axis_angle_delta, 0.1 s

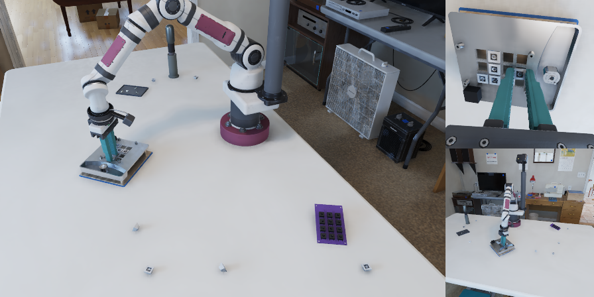R 453 24 49, -2 -13 -99, 65 75 -11, 16. Camera 478 984 721, -30 -75 -59, -93 38 0

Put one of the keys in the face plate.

position: -0.1 0.4 0.0; rotation: 0.67 -0.33 0.66 0.1; gripper: 0.9
